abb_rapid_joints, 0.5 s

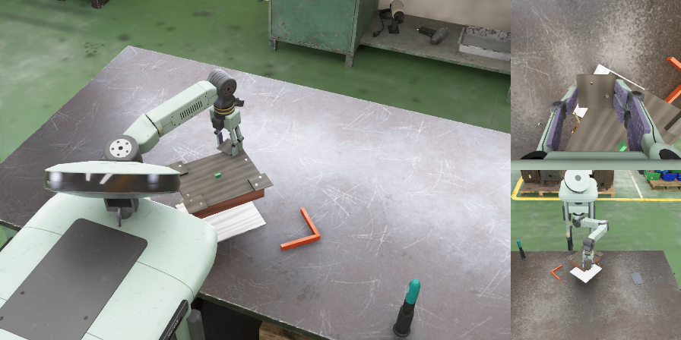R joints -50 107 84 78 76 96 -16, 811 90 204, 5 -2 -100, -24 -97 1, 58. Torso joints 617. Base. Camera -470 -560 1448, 67 29 -69, 39 -92 -1
MoveAbsJ [-49.9,106.6,83.8,77.6,75.6,96.2,-15.5], vmax, fine, tool0;
g_MoveTo 58.5;
Set_torso [617.3];
Set_base [0.0,0.0,0.0];

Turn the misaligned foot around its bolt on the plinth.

MoveAbsJ [-49.8,106.4,84.1,77.8,75.8,96.0,-15.6], vmax, fine, tool0;
g_MoveTo 44.9;
